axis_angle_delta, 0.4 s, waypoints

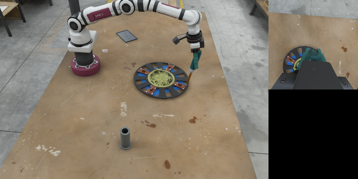R 603 -114 921, 24 2 -97, -1 -100 -2, 28. Camera 385 -996 1563, -7 72 -69, 100 10 0

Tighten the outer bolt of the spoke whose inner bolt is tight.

position: -0.2 0.0 -0.1; rotation: 0.36 0.92 -0.15 0.1; gripper: 0.0
